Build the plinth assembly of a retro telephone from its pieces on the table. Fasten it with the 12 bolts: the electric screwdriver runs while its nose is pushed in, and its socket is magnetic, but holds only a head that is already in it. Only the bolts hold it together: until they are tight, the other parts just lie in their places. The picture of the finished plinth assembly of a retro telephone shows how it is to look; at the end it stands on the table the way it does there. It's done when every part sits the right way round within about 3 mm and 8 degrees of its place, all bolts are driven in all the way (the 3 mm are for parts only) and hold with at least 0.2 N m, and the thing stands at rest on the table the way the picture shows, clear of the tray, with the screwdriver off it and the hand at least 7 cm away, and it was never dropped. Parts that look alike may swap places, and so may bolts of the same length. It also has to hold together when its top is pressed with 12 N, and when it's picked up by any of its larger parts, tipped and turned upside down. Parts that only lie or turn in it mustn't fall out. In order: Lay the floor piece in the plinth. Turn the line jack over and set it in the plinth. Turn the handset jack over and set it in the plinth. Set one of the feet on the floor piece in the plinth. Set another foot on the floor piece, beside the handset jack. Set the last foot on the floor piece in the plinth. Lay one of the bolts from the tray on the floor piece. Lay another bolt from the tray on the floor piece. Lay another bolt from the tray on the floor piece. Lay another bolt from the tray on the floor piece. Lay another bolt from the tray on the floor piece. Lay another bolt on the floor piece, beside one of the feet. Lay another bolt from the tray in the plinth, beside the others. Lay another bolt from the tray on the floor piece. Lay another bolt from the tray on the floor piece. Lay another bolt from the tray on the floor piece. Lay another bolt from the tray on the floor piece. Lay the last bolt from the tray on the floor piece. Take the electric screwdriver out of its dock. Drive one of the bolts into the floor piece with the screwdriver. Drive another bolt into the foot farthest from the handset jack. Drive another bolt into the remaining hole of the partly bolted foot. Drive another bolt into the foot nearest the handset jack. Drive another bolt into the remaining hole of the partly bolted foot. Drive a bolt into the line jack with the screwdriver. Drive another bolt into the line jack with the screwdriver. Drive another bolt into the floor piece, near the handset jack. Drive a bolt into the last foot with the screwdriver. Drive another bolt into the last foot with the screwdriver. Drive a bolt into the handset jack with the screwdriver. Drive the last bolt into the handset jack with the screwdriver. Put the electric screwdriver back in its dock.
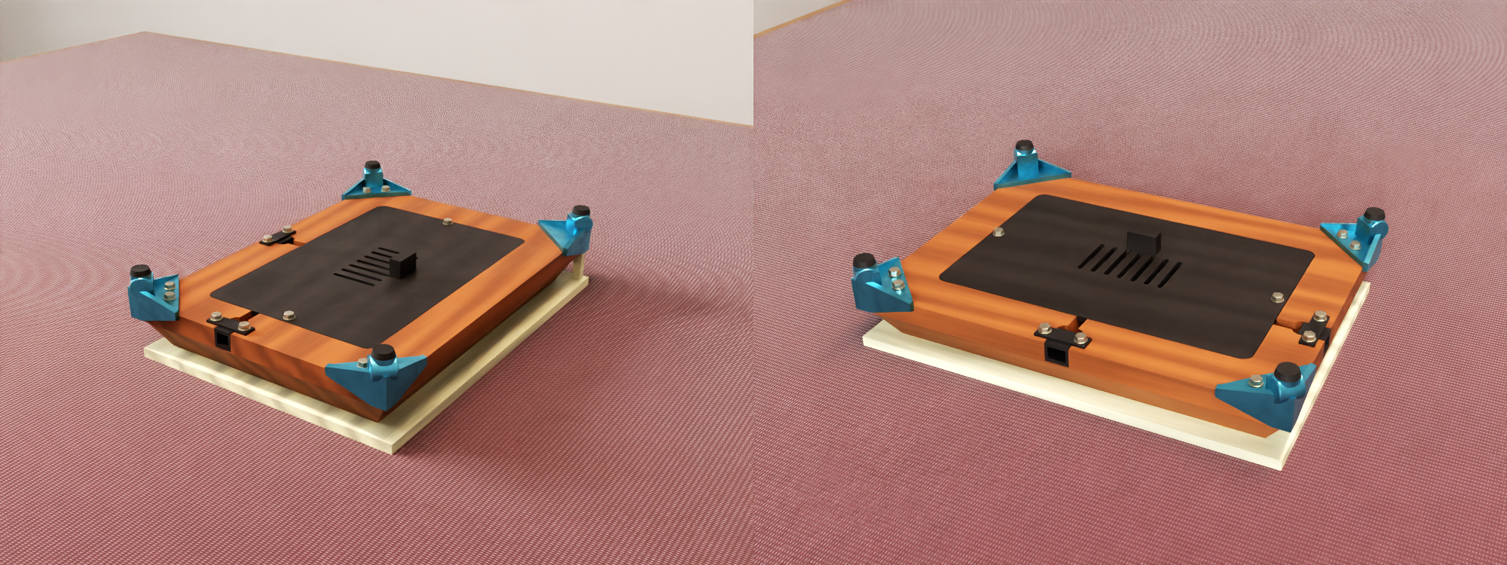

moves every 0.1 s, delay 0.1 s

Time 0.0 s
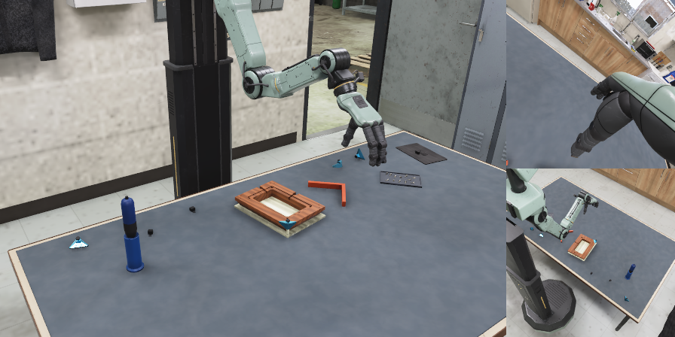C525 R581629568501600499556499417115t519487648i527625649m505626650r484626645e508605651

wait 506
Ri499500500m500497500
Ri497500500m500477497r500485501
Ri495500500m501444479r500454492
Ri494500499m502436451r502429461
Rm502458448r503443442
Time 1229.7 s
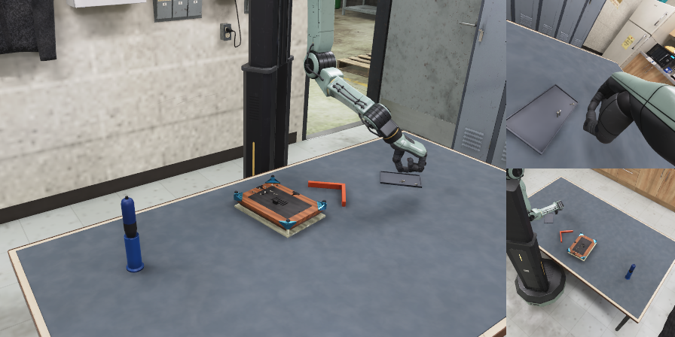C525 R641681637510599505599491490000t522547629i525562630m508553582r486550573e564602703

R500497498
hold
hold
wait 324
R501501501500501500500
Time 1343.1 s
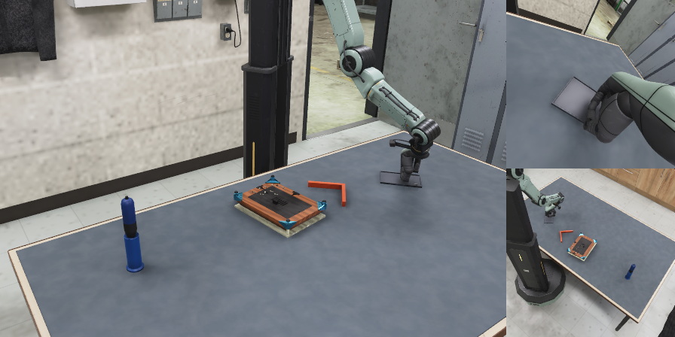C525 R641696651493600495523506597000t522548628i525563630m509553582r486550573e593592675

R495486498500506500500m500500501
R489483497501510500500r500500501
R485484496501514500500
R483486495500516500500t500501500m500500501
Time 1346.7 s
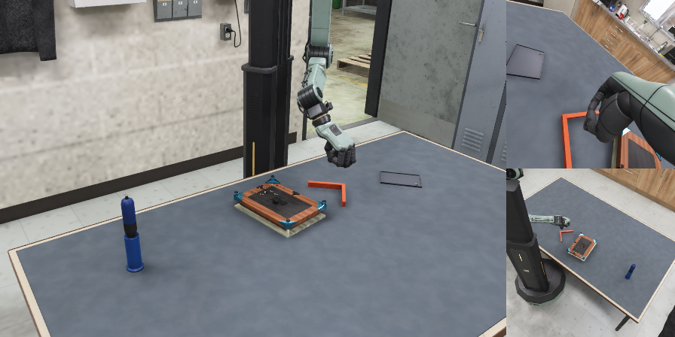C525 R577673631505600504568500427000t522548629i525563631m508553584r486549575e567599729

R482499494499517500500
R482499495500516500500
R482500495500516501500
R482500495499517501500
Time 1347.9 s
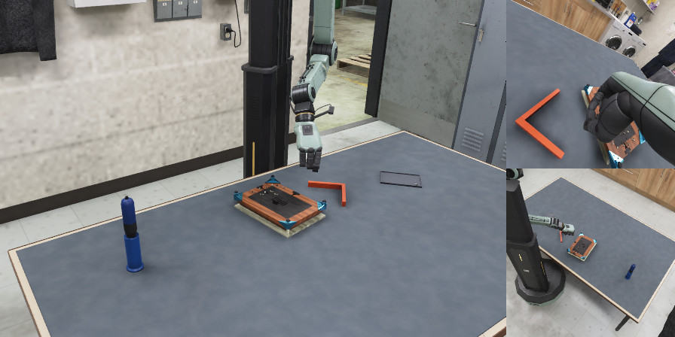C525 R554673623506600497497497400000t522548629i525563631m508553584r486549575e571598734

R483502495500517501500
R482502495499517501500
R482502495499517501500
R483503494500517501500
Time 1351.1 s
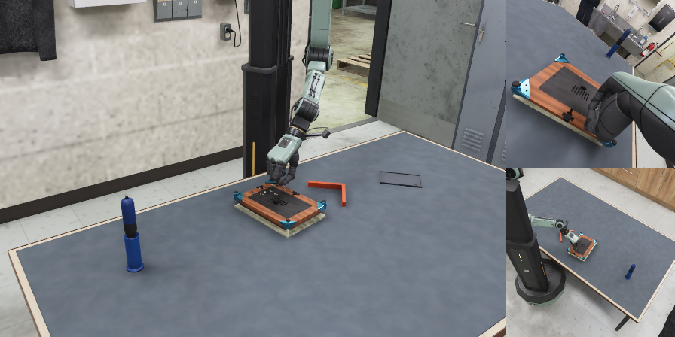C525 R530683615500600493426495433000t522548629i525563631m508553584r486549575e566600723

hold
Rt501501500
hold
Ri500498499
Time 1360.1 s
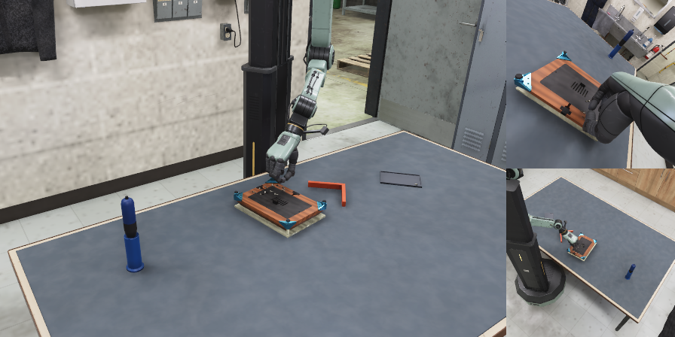C525 R531681619501600495431498428000t523546629i525567631m508553589r486549580e568600726

R532495505505483499500t500504500
R532496506505483498500t500501499i500498499
R533497505505483498500t500501499i500498499m500500498r500500498
R534498504505482498500m500500497r500500497
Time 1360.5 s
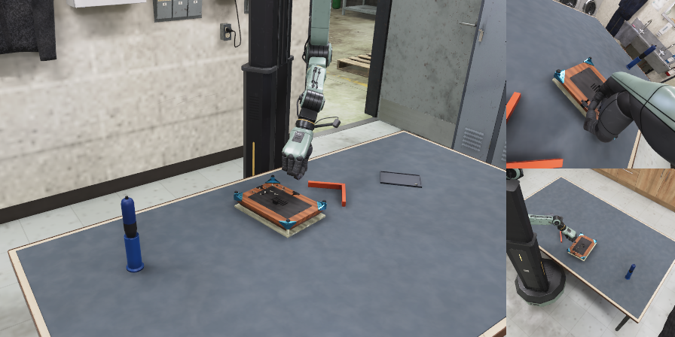C525 R545679622502600504451504413000t522548629i525564631m508553589r486549579e566599731

R534499504505482498500m500500497r500500497
R534498503504482498500i500498499m500500498
R533498503504482498500r500500499
R533499504504483498500m500500499
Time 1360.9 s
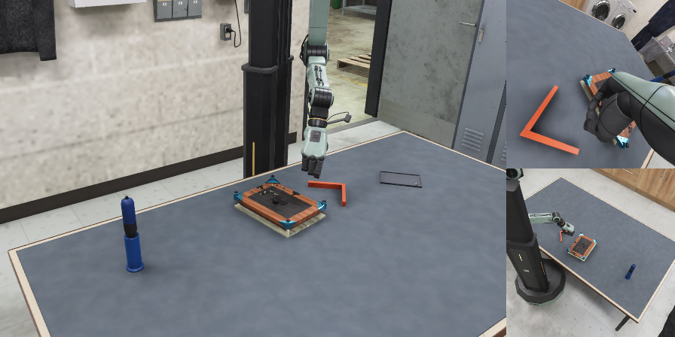C525 R560678624501599511476511403000t522548629i525564631m508553586r486549576e563599732

R533500504503483498500r500500499
R532500504503482498500
R531501505503482498500
R531501505502482497500
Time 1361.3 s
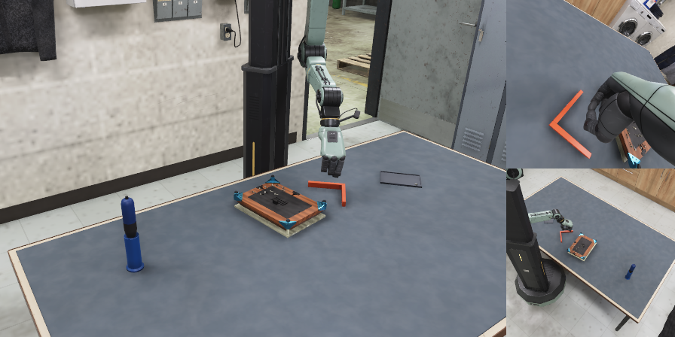C525 R574678626499599516503516401000t522548629i525564631m508553585r486549575e560599730

R532502505502482497500
R532502505502482498500
R532501505502482498500
R532501505501483497500
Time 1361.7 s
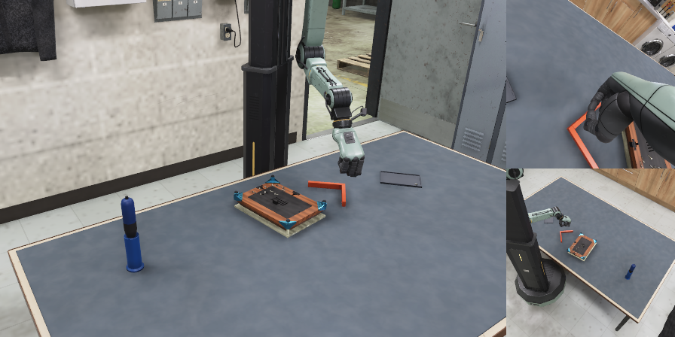C525 R588678629496598518530518406000t522548629i525564631m508553585r486549575e558600728

R532501505501483497500
R532501506501482497500
R533502506501482497500
R533502506500482496500
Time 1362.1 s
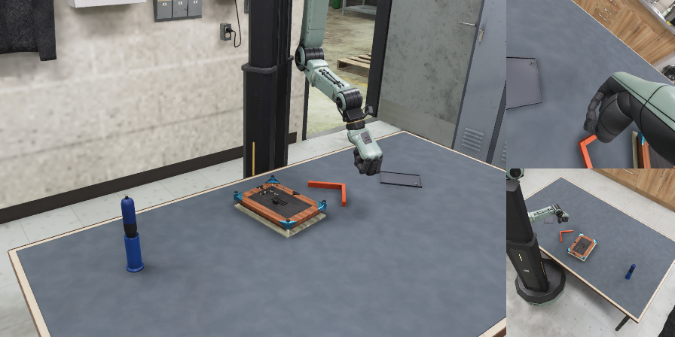C525 R602679632494598518554518418000t522548629i525564631m508553585r486549575e557600723

R533503506500482496500
R532504505500483496500
R532504505499483496500
R531503506499483496500
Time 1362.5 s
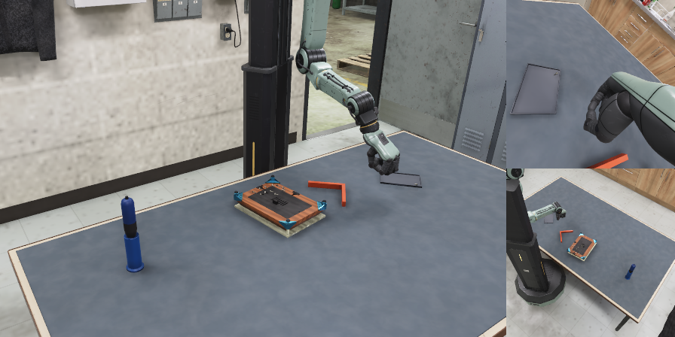C525 R616680634493599516575515435000t522548629i525564631m508553585r486549575e557601717

R531503506499483496500
R531504506499482495500
R531504505499482495500
R531505505498483495500
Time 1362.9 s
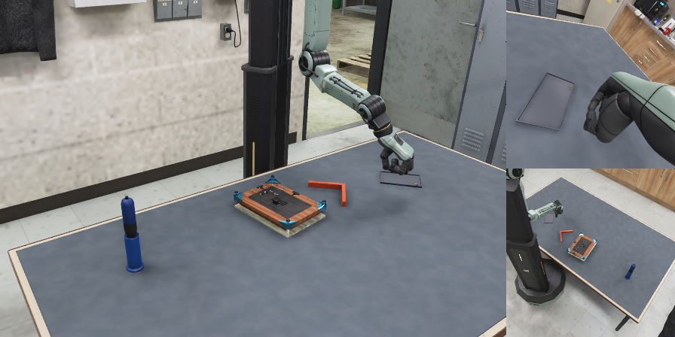C525 R629682637495599512590510458000t522548629i525564631m508553585r486549575e560602710

R532506505498483495500
R532507504498483494500
R531508504498484494500
R528509504498485494500
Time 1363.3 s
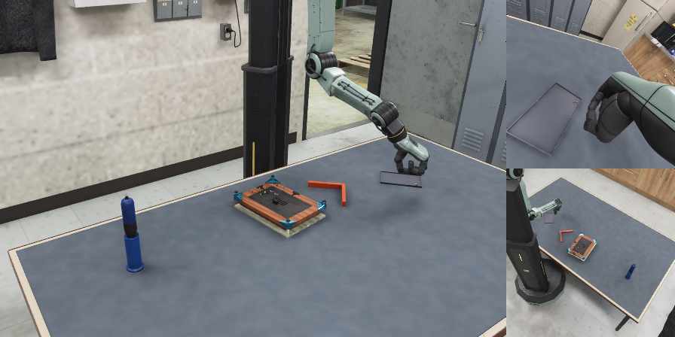C525 R643685640499600508598502482000t522548629i525564631m508553585r486549575e565602702

R523511504499488495500
R516511503499491496500
R509507501
hold
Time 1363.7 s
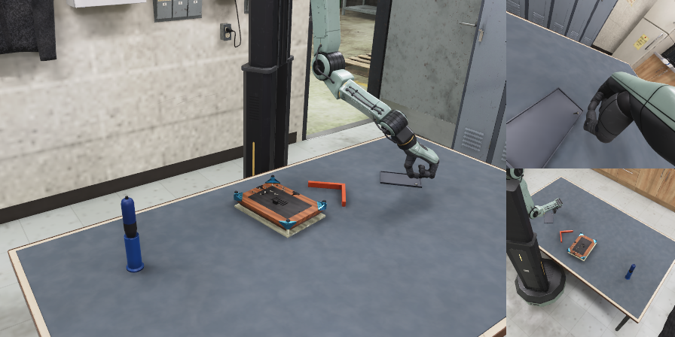C525 R652689641504600506600496499000t522548629i525564631m508553585r486549575e571601695

R500500500
hold
hold
hold
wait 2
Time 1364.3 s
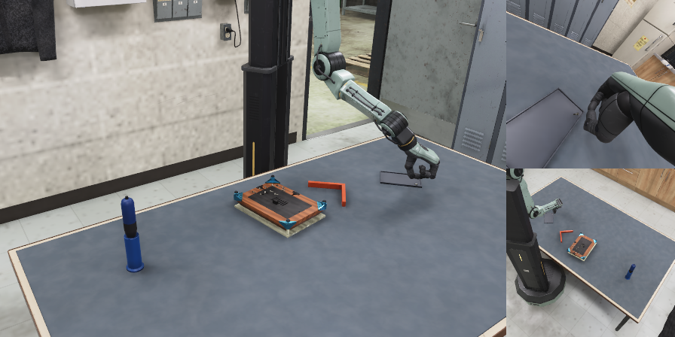C525 R653689641504600506600496499000t522548629i525564631m508553585r486549575e571601694

hold
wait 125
R500504500
R500512500
R501516501
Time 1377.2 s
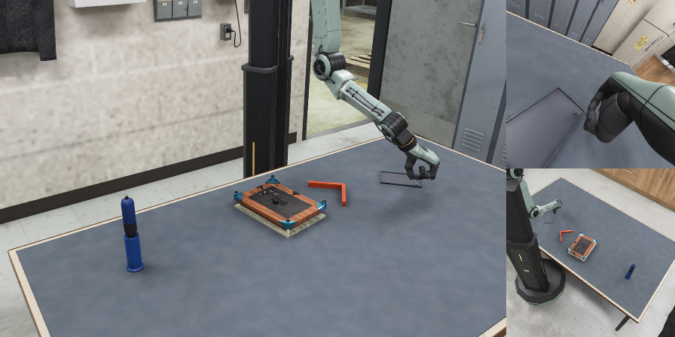C525 R652691641504600506600496499000t522548629i525564631m508553585r486549575e572601694

R500515501
R499511501
R499508500
R499505501
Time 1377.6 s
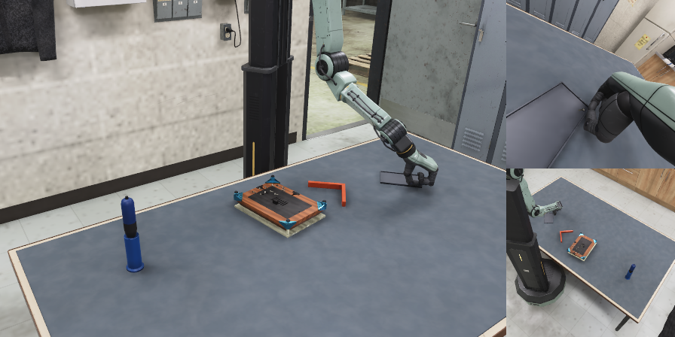C525 R652697642504600506600496499000t522548629i525564631m508553585r486549575e573600692

R499502503
R499501505
R500500506
R500500506
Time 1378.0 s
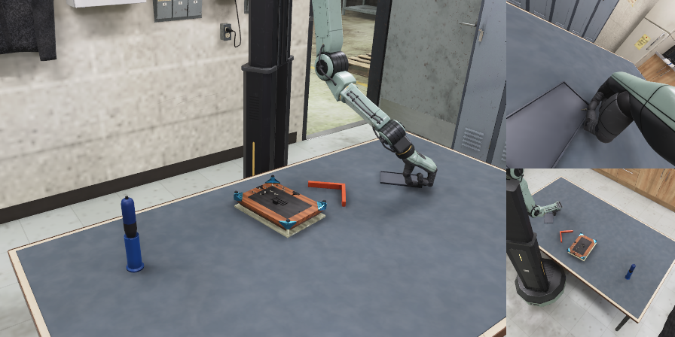C525 R652698643504600506600496499000t522548629i525564631m508553585r486549575e573600692

R500501504
R500501504
R499502504
R499502505
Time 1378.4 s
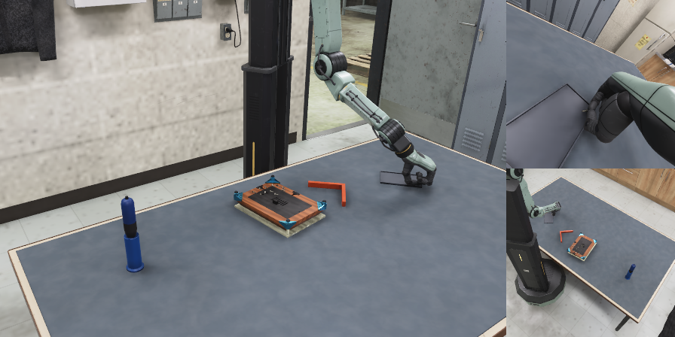C525 R652698645504600506600496499000t522548629i525564631m508553585r486549575e572601694

R500502506
R500502507
R500501506t501502499
R500499504
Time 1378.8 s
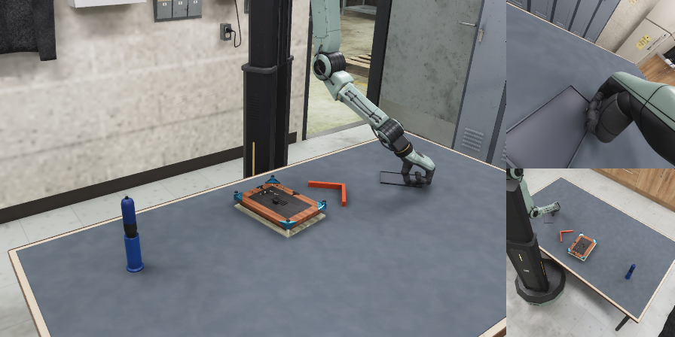C525 R652698647504600506600496499000t522548629i525564631m508553585r486549575e572601695

R500497501
R500492498
R500487496
R499485494
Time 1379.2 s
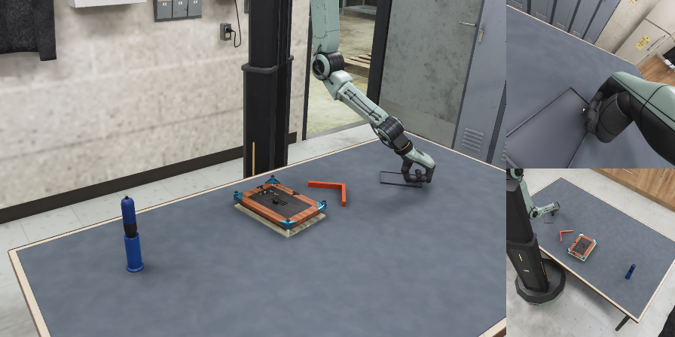C525 R652696647505600506600495499000t522548629i525564631m508553585r486549575e570601696

R499486493
R500489495
R501495497
hold
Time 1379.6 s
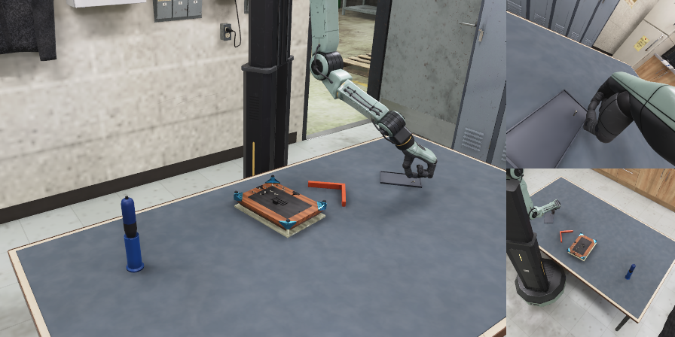C525 R652691645505600506600495499000t522548629i525564631m508553585r486549575e570601697

hold
hold
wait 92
R500497500500497500500t500501499i500499499
R500493501500493500500t500498500i500503500m500500502r500500502
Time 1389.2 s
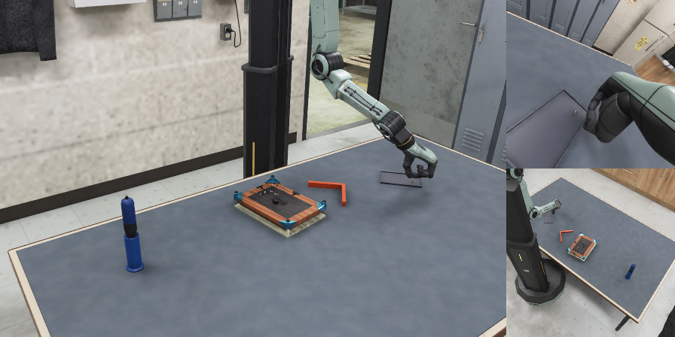C525 R652691645504600506600496500000t522548629i525564631m508553585r486549575e570601697

R500492501500489500500t500494500i499507500m500500503r500500504
R500493502500486500500t500493500i499508500m500500504r500500504
R501495503500483500500
R502497503500482500500
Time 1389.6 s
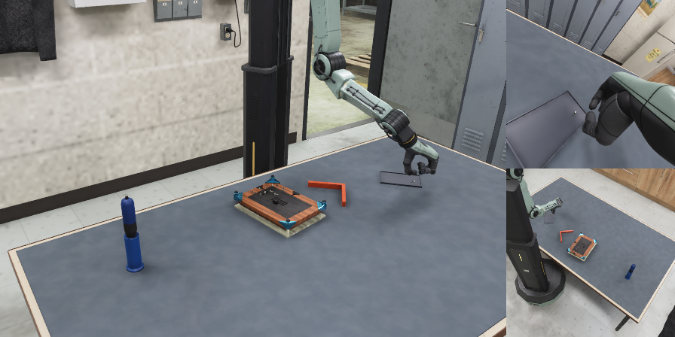C525 R652687646504600506598495518001t522542629i524571631m508553589r486549579e571601694

R502500503501482500500
R501500503501482500500
R501500503500483501500
R502501503500483501500
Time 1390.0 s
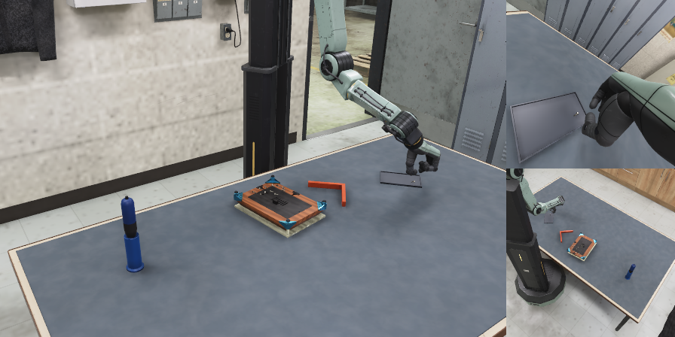C525 R652687647502600507590495544003t522541629i524572631m508553589r486549580e577599687

R502503503501482500500
R502504503501483500500
R501505503500485500500
R500507502500489500500
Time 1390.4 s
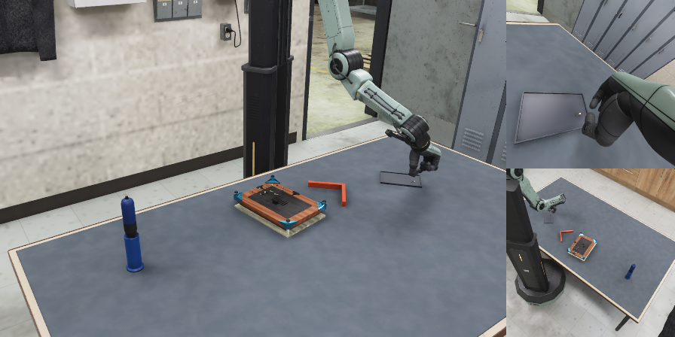C525 R652689648500600507575496566003t522541629i524572631m508553589r486549580e584596680

R500507502500493501500
hold
hold
hold
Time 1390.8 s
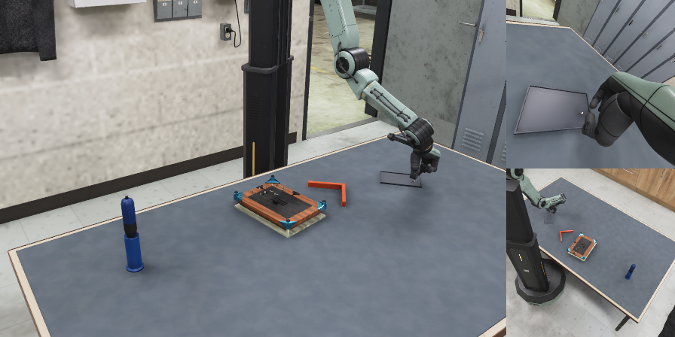C525 R652691649499600507569496572003t522541629i524572631m508553589r486549580e588594676

hold
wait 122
R498504502
R494513506
R493517507
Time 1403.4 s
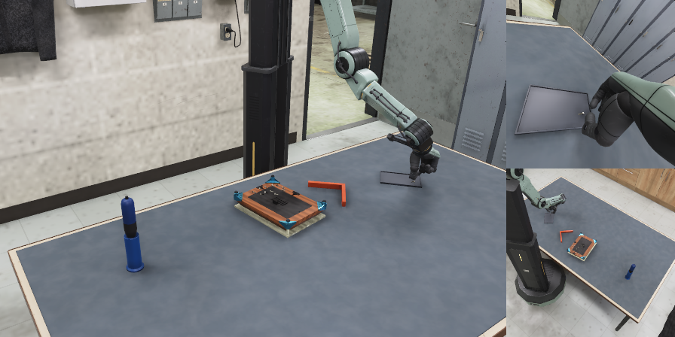C525 R652692649498600507569496572003t522541629i524572631m508553589r486549580e588594676

R495515504
R498511501
R499507500
R500504499
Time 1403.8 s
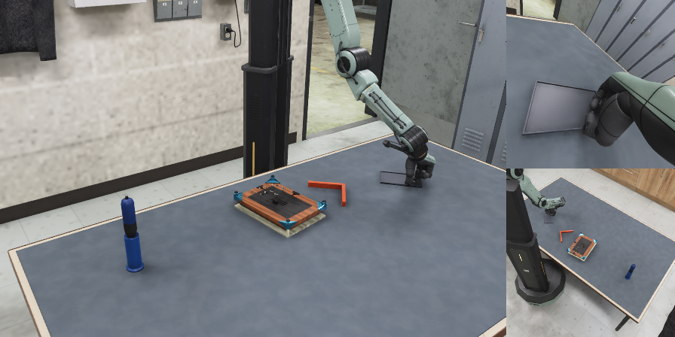C525 R650698651498600507569496572003t522541629i524572631m508553589r486549580e589593675

hold
hold
hold
hold
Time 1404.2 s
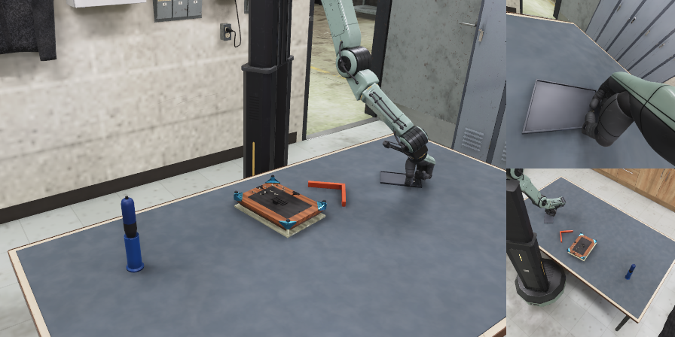C525 R650699651498600507569496572002t523541628i524572630m508553589r486549580e590593674

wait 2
Rt500499501
Rt500500501
Rt499504501i500497501
Ri500495500
Rt500504500
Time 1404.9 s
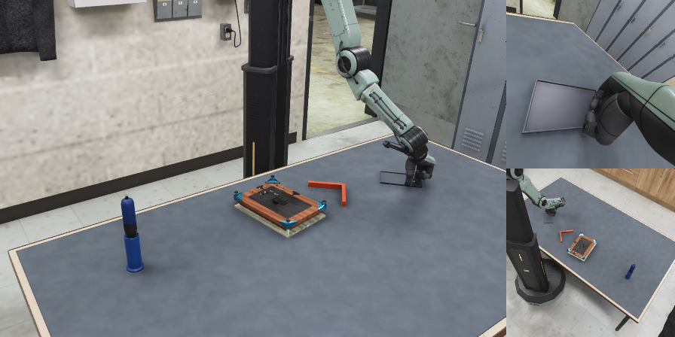C525 R650699651498600506569496572000t522543629i524570631m508553589r486549580e590593674

Rt500503500i500495500
Rt500503500i500496500
Rt500503500i501496500
Rt500503500
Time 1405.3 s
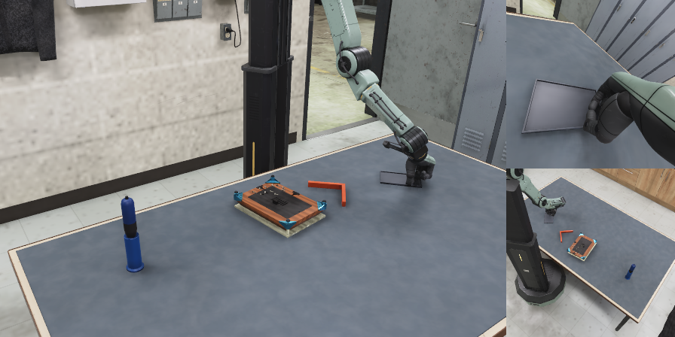C525 R650699651499600507569496572000t522547628i525565630m508553589r486549580e590593674

Rt500500499i500499500
Rt500501499i500499499m500500497r500500497
Ri500498499m500500496
Rm500500496r500500496
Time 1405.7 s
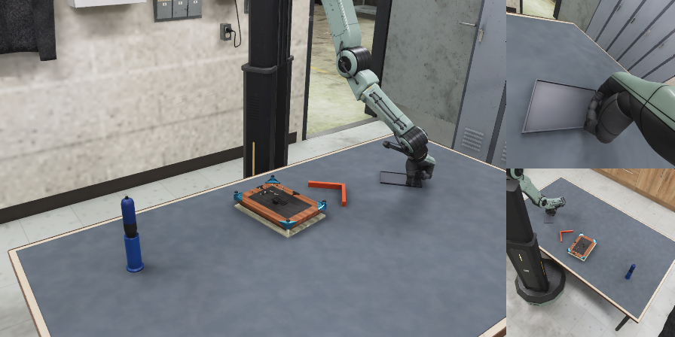C525 R650699651499600507569496572000t522548628i525564630m508553588r486549578e590593674

Rm500500496r500500497
R500499501r500501497
R500497500m500500498
R500494500
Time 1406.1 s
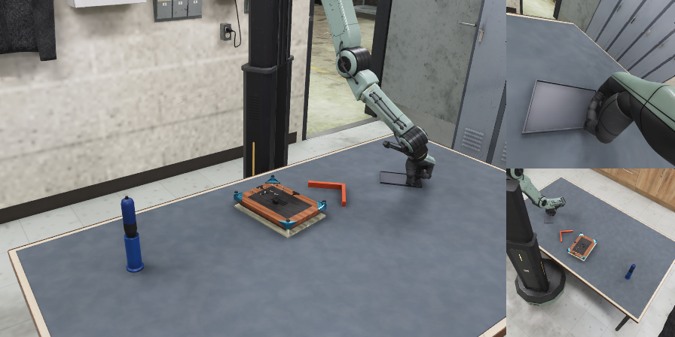C525 R650699651498600507569496572000t522548628i525563630m508553583r486549574e589593674

R500493500m500500499r500500499
hold
R500499500
R500499500
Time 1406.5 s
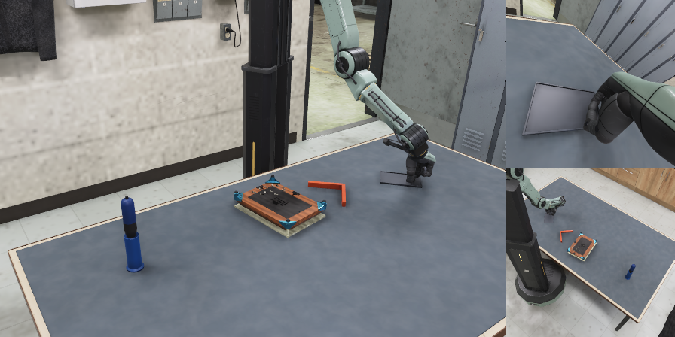C525 R650697651499600507569496572000t522548628i525563630m508553582r486550573e588594676

hold
hold
hold
R498495499500501500500i500499500
R493487497500504500500r500500501
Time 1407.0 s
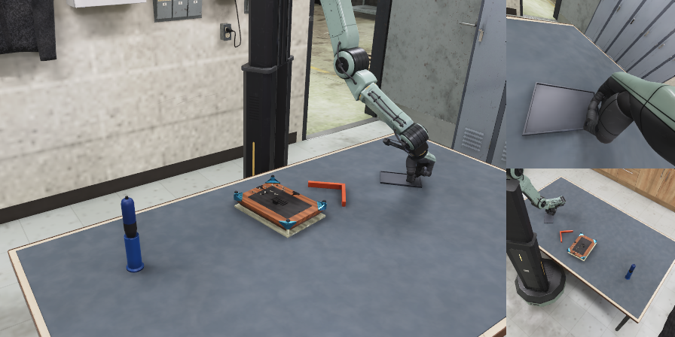C525 R650696651498600507569496572000t522548628i525563630m508553582r486550573e588594676

R486482495500509499500m500500501
R479481494500513500500
R476484493500516500500r500500501
R476488493500517500500m500500501
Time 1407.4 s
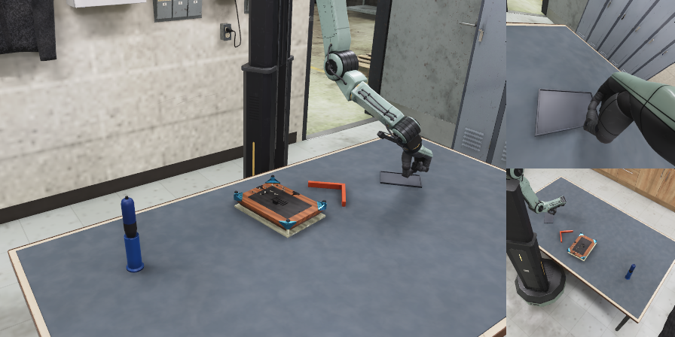C525 R644689649500600507577496563000t522548628i525563630m508553583r486550573e579598684

R476490493501517500500t500501500
R477490493501516500500
R476492493500516501500m500500501
R476493492499517501500
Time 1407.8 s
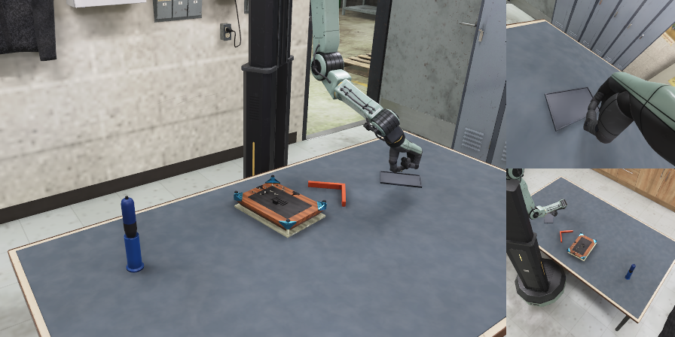C525 R634684646502600507591495542000t522548628i525563631m508553583r486550574e569601694

R476493492500517500500r500499501
R476494493500516500500
R476494493500516501500
R477494492500516501500
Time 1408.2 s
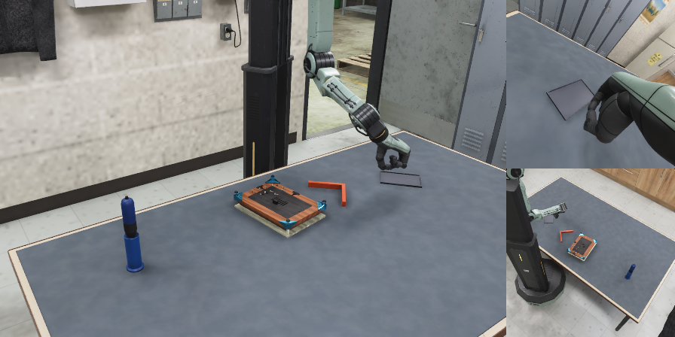C525 R624681643504600507598495517000t522548628i525564631m508553584r486549575e563602704

R477494492499517501500
R477495493499517501500
R477496495500516501500
R477496494500516501500
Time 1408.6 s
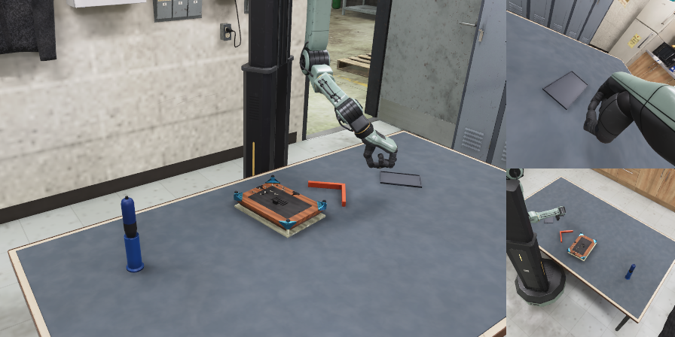C525 R614678639505600505600495491000t522548628i525564631m508553584r486549575e560602713

R476496492500516501500
R476497492500516500500
R476497492500516500500
R476497492499517501500
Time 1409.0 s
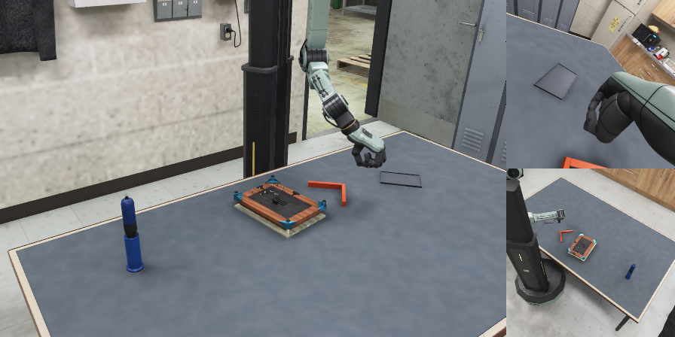C525 R603676636507600504594495467000t522548628i525564631m508553584r486549575e561601720

R476497493499517501500
R476497494500516501500
R477497493500516501500
R476498492500517501500
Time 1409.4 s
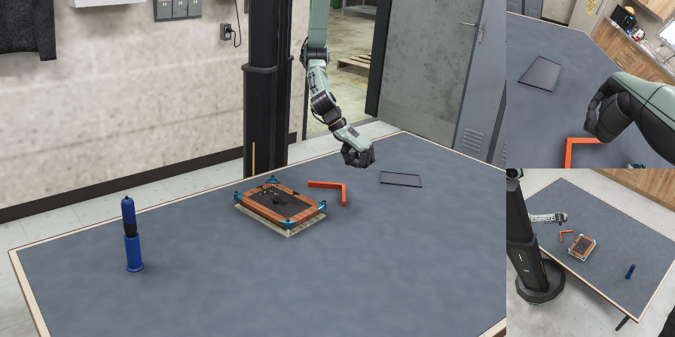C525 R593675632508600502583495445000t522548628i525564631m508553584r486549575e563600726

R476499491500517501500
R477499491500516501500
R477499492500516501500
R476499492500516501500
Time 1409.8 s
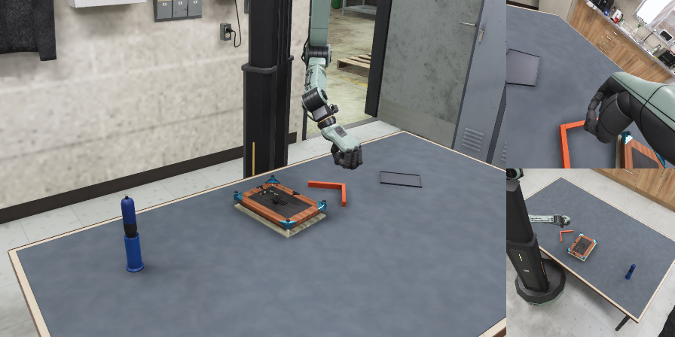C525 R583674628508600501566495425000t522548628i525563631m508553584r486549575e565599729

R476499493500516501500
R476498493500517501500
R477499493500517501500
R477500493500516501500
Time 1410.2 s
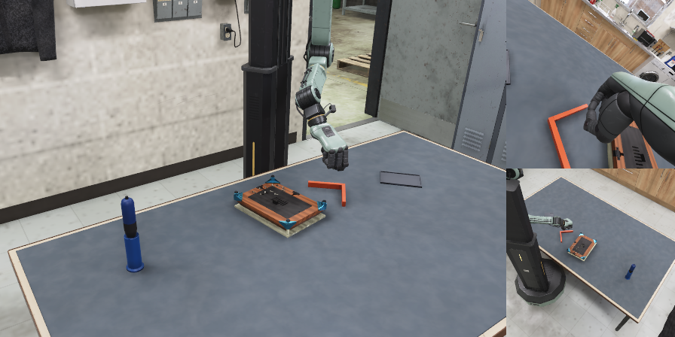C525 R572673625508600499545495411000t522548628i525563631m508553584r486549575e568599731

R477501492500516501500
R477501492500517501500
R477501492500517501500
R476502492499516501500
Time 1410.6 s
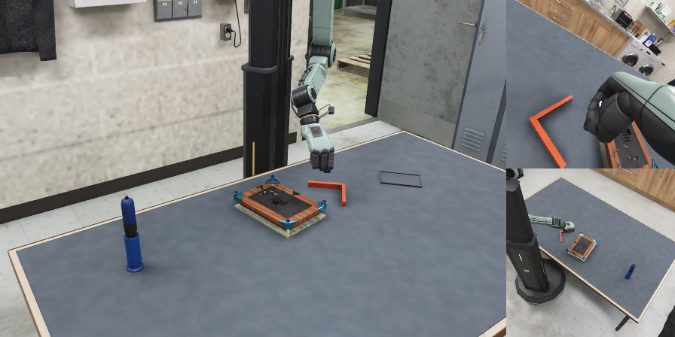C525 R562673621507600497522496402000t522548628i525563631m508553584r486549575e570599731

R476502492499516501500
R477501493500517501500
R477501493500517501500
R476503492500516501500
